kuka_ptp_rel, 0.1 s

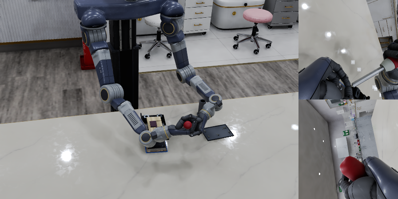R joints -6 48 -21 23 140 -72 15, 615 80 273, -24 65 72, 74 60 -30, 0, tips 35 62 103, 20 35 71, 6 36 68, -9 32 63, -22 31 60. L joints 45 22 -44 69 86 -70 38, 520 89 112, -9 -99 8, -76 12 65, 0, tips 18 -40 106, 19 -52 108, 7 -45 63, -10 -43 56, -22 -42 51. Torso joints 591. Base. Camera 1620 -558 1149, -76 32 -57, 38 93 2

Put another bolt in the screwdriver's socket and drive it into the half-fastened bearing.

L: SET_thumb({thumb_x 0.0, thumb_y 7.0, thumb_z 4.0})
L: SET_index({index_x -2.0, index_y -9.0, index_z 7.0})
